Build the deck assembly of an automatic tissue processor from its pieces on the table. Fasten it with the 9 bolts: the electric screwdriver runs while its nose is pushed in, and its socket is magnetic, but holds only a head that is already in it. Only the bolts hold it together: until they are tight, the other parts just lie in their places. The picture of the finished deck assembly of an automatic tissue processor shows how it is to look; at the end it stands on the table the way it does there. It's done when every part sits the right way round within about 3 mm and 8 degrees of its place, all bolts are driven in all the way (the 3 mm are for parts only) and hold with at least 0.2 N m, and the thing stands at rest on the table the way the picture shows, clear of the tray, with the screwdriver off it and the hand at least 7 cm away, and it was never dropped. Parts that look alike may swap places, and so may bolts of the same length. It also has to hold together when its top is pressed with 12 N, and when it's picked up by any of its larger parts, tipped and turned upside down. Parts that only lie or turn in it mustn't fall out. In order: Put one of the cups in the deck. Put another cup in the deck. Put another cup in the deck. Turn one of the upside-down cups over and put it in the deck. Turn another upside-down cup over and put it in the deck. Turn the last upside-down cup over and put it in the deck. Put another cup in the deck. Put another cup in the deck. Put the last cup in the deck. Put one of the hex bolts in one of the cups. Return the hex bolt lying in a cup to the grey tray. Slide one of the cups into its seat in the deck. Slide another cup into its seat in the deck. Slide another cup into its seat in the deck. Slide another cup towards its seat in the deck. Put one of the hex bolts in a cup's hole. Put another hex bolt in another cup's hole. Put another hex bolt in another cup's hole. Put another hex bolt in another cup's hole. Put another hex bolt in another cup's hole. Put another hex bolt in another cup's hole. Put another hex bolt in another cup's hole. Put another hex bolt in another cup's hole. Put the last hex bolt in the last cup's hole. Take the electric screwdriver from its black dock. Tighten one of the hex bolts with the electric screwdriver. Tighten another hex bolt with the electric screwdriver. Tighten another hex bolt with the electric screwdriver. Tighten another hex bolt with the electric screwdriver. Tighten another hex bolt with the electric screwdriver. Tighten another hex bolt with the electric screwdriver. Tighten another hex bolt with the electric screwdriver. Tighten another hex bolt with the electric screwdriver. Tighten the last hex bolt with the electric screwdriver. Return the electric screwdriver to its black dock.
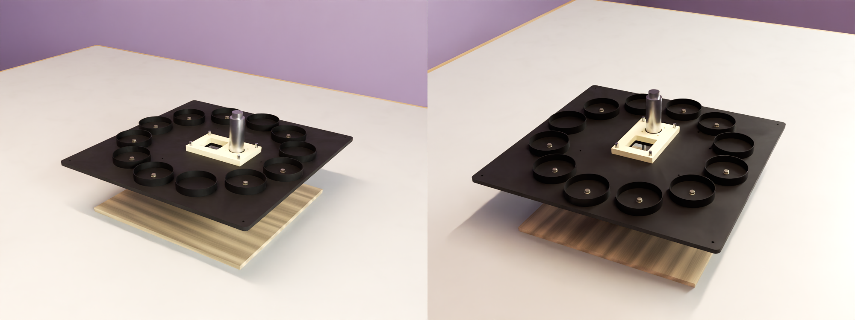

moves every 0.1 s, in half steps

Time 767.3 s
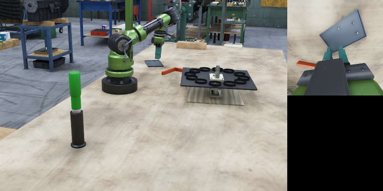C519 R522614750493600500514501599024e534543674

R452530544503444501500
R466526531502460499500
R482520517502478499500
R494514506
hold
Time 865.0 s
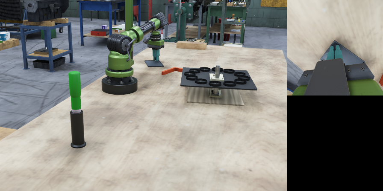C519 R522622773506599508582500443006e521551691

R501480497502502499500
R509476489504506499500
R521474476505514496500e526478470
R535472460506526494500
R547472446509534490500
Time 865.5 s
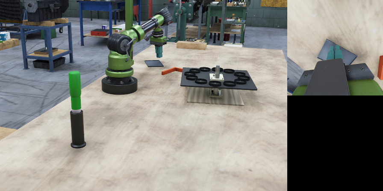C519 R527615768510599511575500434006e526545685

R559472433511542488500
R563472425512546485500e532452426
R563474419511546483500
R562476415509548484500
R564476417507548483500
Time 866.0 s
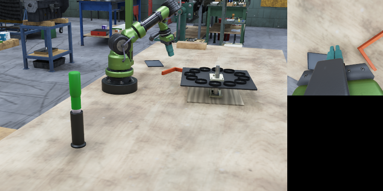C519 R545607744532594513537501407006e533531664

R565476418504548482500e498462450
R564476415502548480500
R561476413502548480500
R559480414500548481500
R557482413497550480500
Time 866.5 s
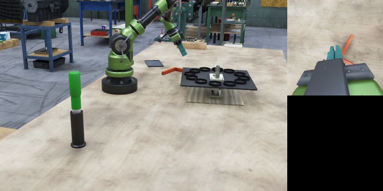C519 R562601721551586496492500400006e531521652

R554480410497550480500e487480481
R551482408495548480500
R551484408491548480500
R549484409489548480500
R549484407490548482500
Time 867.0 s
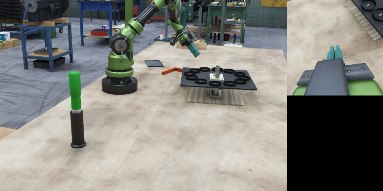C519 R577596695557574465448500415006e527516649

R550484405488550483500
R547486403486550484500e510510503
R543490405485550486500
R543492405483550487500
R542492407481550488500
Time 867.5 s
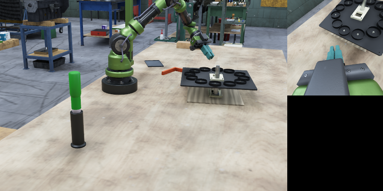C519 R588593671544561434416500445006e530519651

R540494406480550490500
R535496405480548492500
R531500411481544494500
R525504426484538497500
R518506447489526498500
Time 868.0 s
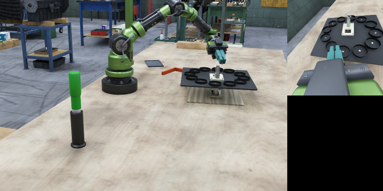C519 R598593647512545411401500486006e537530655

R512508468493516498500
R506510487
R503508497
R500506500
R500504500
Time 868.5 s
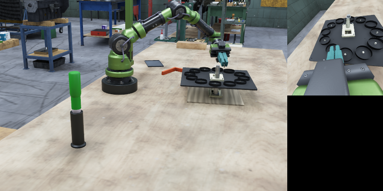C519 R599595643506542409400500493006e539534655

hold
hold
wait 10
R500504500e504506494
R499508498
R499510498
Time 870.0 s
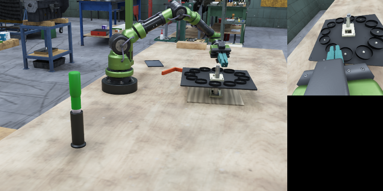C519 R599595643506542409400500493006e540534654

R499508496
R498504494
R497502492
R496500493
R496500493
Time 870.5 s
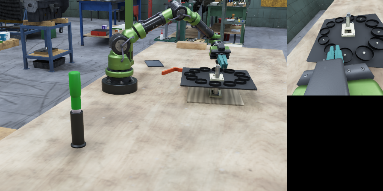C519 R599597641506542409400500493006e540534653

R498500494
R499500496
R497500499
R497500499
hold
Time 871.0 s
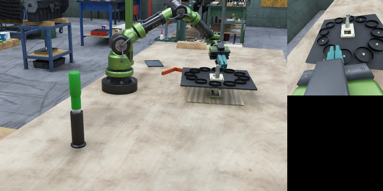C519 R598597640506542409400501493006e540533652

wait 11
R500500500500500500515
R500500500500500500509
hold
hold
hold
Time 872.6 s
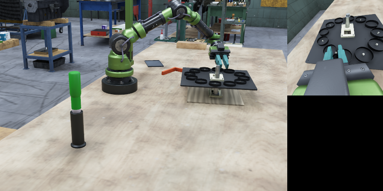C519 R598597640506542409400500493021e540533652

R500498500
R500496500
R500492500503502501500
R500488500511506501500
R500488500522510501500
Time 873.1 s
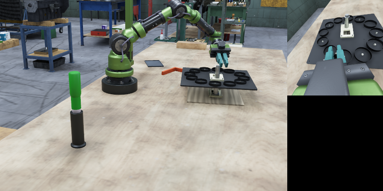C519 R598595640503547412400500496015e539532651

R500492500532514500506
R498498501542518498500
R499502503548522498500
R499502503551522495500
R501504504552522493500e497488423
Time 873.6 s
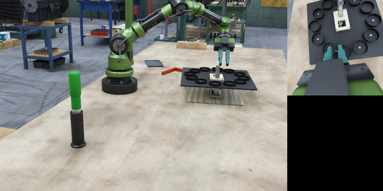C519 R597595640491580440401501515021e539527638

R501504502552524491500
R501504502551524489500
R501504504550524487500
R501506504548522486500
R499506503544520485500
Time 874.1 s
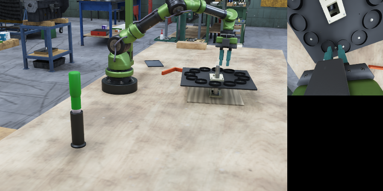C519 R598596641493598481406500535021e535524616

R499504503533516486500e476500430
R500504500522510490500
R500504500513506495500
hold
hold
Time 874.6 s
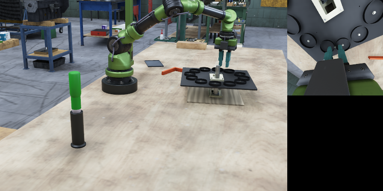C519 R598597642500600500410500543021e530525604

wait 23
R500502500500500500494
R500506500
R499510498500500500492
R500512500
R502510499
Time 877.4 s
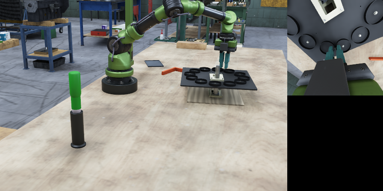C519 R598598641499600500410499543013e531525604

R500508500
R500504500
hold
R501500502500500500487
hold
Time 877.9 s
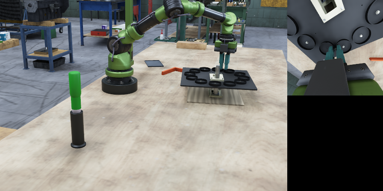C519 R598600642500600500410500543013e531526604

hold
hold
hold
hold
hold
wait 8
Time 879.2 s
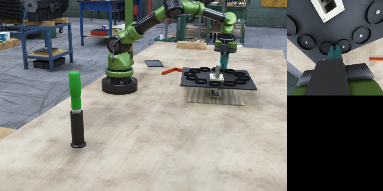C519 R598600642500600500410500543004e531526604

R499496498
R499492498
R499488498500498500500
R500486500500486500500
R502484499500472500500
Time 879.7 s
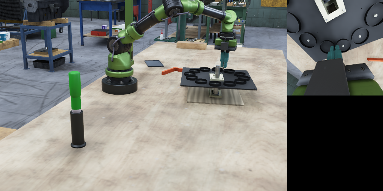C519 R598597641500600500408499539004e530525604

R504488499500452500500
R504494499500430500500e502506493
R504500499500416500500
R505500496499408498500
R505500496499404498500e504508492
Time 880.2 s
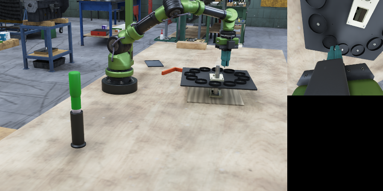C519 R599596641500600500404500473004e531526604

R503500497500404500500
R503500497500404500500
R506500498500404500500e505510496
R506500498500404500500
R503500497500404500500
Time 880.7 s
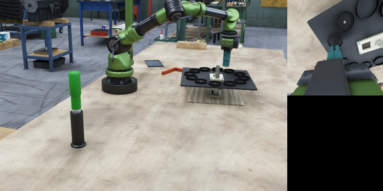C519 R600596640500600500463500407004e532528602

R505498496499404498500e503508497
R505498496500404500500
R505500496500404500500
R505500496499404498500e504506499
R504500499499404498500
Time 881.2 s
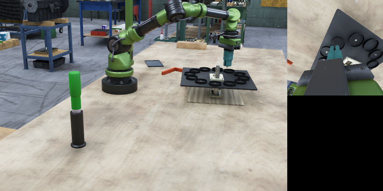C519 R601595639500600500559500419004e533530602

R504500499500404500500
R504500499500404500500e504508499
R505500496500404500500
R505498496499404498500
R504498499499404498500e504506499
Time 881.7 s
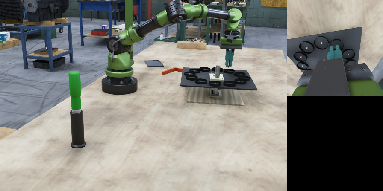C519 R602595638500600500599500488004e534531602

R503500497499404498500
R505502496500404500500
R505502496500408500500
R504502499500416500500e504508499
R502504499499434498500
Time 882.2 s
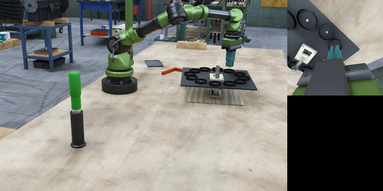C519 R604596638500600500573500569004e534532602

R502506499499454498500
R502508499500474500500
R500510500500490500500
R498510501500498500500
R500508500
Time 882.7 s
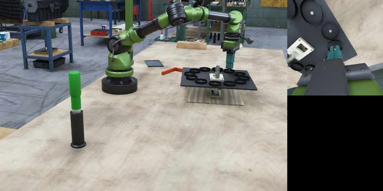C519 R604598638500600500555500584004e535533601

R500504500
hold
hold
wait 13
R500504500
R500506500
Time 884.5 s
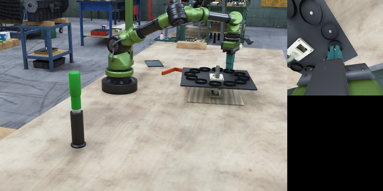C519 R604599638500600500555500584004e535534601

R502506499
R502506499
hold
R500502500
R499502498
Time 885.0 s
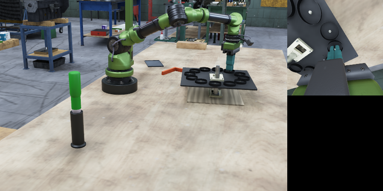C519 R604600637500600500555500584004e535534601

hold
R501500497
R502500499
R501500504
R500500506
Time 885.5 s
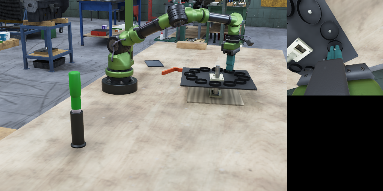C519 R604600638500600500555500584004e535534601

R497502503
R496502501
R497502499
R501502496
hold
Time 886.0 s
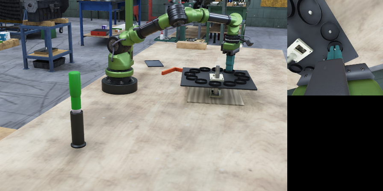C519 R604600637500600500555500584004e535534601

R502500499
R504500501
R506500498
R505500496
hold
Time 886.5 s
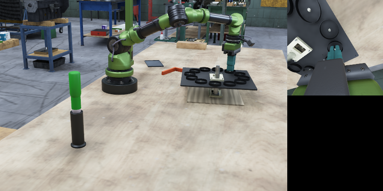C519 R605600637500600500555500584004e536535601

R502500499
R502502499
hold
R498502501
R498502501
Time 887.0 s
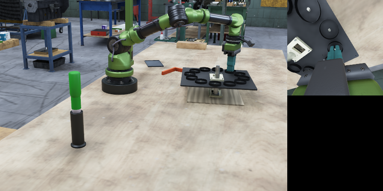C519 R605601637500600500555500584004e536535601

hold
hold
R499500498
R501500497
R502500499
R501500502
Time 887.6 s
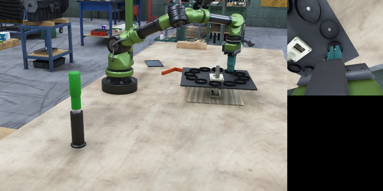C519 R605601637500600500555500584004e536535601

hold
hold
hold
hold
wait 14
R498498501
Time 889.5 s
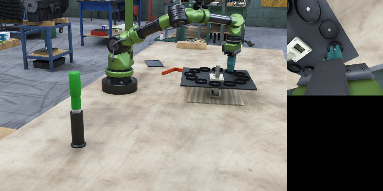C519 R605601637500600500555500584004e536535601

R497500503
hold
hold
R499500498
hold
R501500497
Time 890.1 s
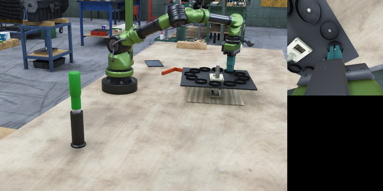C519 R604601637500600500555500584004e536535601

R502500499
hold
R501500502
Re503506497
hold
